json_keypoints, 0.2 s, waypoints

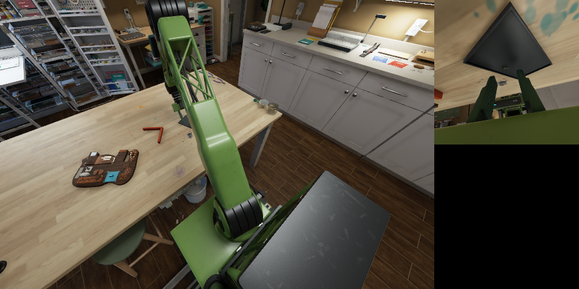R 702 -188 27, -61 10 -79, -16 -99 0, 40. Base. Camera -2 145 710, 48 -41 -78, -65 -76 0
{"arm": {"points": [774.2, -200.0, 121.7, 706.5, -158.3, 27.0, 696.7, -217.5, 26.9]}, "base": [0.0, 0.0, 0.000]}

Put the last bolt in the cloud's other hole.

{"arm": {"points": [788.1, -183.5, 108.8, 698.2, -158.6, 27.5, 701.5, -218.6, 27.7]}}
